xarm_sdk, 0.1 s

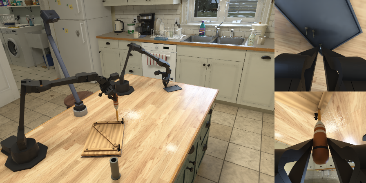R 347 -1 210, 27 43 -86, -85 53 0, 31. L 396 678 23, -10 5 -99, 16 -98 -6, 8. Camera 1051 -849 784, -48 76 -44, 86 51 -5
right.set_servo_cartesian([346.8, -1.4, 210.1, 179.8, 30.5, -122.2])
right.set_gripper_position(398)
left.set_servo_cartesian([395.5, 677.9, 23.3, -176.3, 5.3, 9.7])
left.set_gripper_position(99)

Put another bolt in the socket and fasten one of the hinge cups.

right.set_servo_cartesian([347.2, -2.2, 207.4, 179.8, 30.5, -122.2])
right.set_gripper_position(342)
left.set_servo_cartesian([394.7, 677.4, 19.1, -176.3, 5.5, 10.0])
left.set_gripper_position(102)
